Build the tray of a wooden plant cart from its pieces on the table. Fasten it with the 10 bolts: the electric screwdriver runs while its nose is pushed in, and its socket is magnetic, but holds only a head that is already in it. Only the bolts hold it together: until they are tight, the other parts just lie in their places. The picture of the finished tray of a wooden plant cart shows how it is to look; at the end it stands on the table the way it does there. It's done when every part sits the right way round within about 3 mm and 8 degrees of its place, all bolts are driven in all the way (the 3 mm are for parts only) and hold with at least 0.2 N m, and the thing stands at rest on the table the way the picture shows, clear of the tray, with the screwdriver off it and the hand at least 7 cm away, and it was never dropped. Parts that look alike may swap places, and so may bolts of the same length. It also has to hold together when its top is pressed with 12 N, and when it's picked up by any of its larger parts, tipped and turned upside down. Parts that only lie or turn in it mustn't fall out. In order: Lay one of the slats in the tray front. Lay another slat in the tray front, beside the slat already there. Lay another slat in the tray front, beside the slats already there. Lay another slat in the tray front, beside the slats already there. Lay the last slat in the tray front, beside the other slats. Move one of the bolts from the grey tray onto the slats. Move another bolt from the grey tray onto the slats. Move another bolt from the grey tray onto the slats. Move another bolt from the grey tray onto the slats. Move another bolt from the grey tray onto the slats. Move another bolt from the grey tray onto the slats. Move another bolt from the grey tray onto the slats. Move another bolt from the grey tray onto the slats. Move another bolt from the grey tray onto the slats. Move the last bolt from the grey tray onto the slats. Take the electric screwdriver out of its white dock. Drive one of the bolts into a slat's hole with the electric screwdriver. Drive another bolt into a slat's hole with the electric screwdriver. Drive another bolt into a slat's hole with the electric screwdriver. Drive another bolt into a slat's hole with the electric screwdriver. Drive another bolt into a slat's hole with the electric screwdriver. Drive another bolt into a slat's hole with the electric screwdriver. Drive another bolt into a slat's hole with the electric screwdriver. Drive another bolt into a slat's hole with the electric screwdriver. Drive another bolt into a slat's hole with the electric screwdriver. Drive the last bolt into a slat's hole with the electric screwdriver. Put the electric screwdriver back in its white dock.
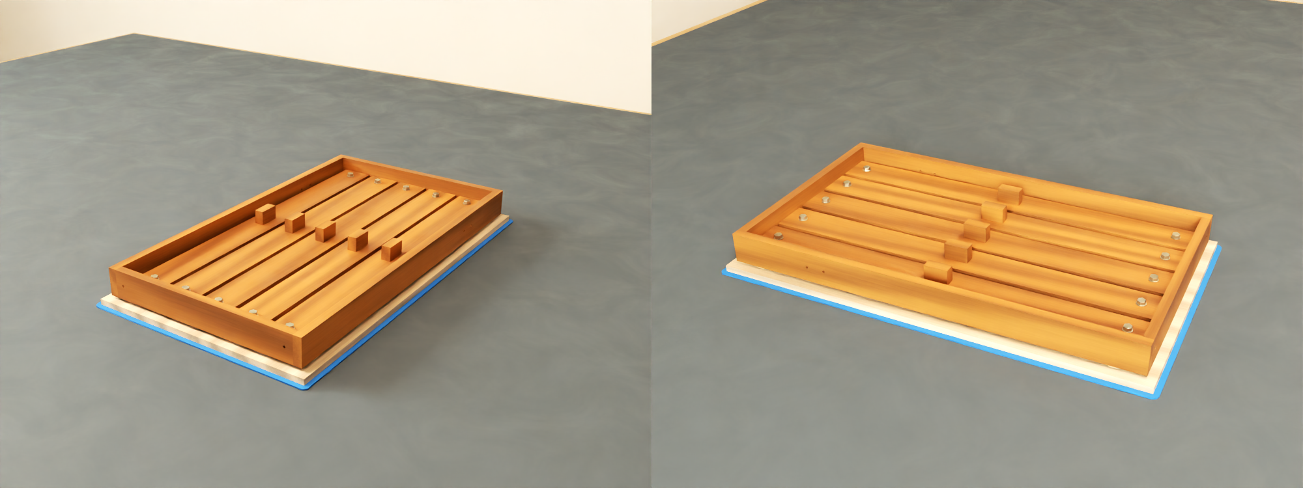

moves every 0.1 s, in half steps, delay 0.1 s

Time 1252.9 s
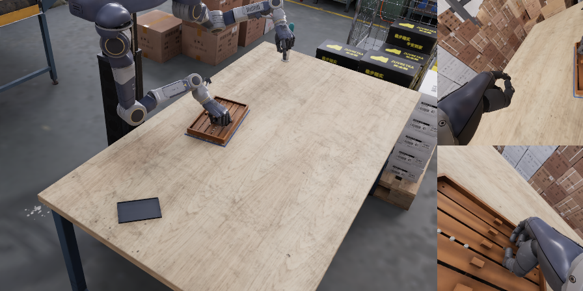C538 R519774630511599495591487461005t517532607i518562608m506544574r490540566l479539560e428736592 L586716698507597477471524593000t533422594i529390621m506459564r490462558l478462555e507698739

R499476498
R499464498
R497454499
R498444501
R498440501
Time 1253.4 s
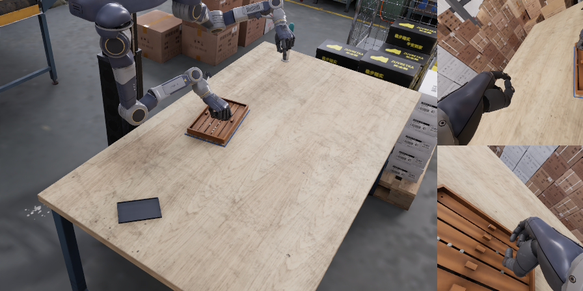C538 R519766630512599495591487461005t517532607i518562608m506544574r490540566l479539560e429736593 L586716698507597477471524593000t533422594i529390621m506459564r490462558l478462555e507698739

R497442499
R497448499
R497460499
R497474499
hold
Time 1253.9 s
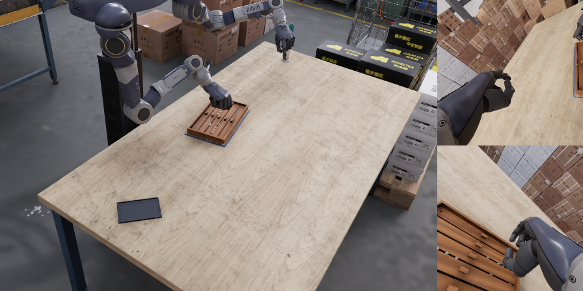C538 R519752630512599495591487461005t517532607i518562608m506544574r490540566l479539560e434735594 L586716698507597477471524593000t533422594i529390621m506459564r490462558l478462555e507698739

hold
hold
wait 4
B498503500
R497498499 B494510500
B488519500
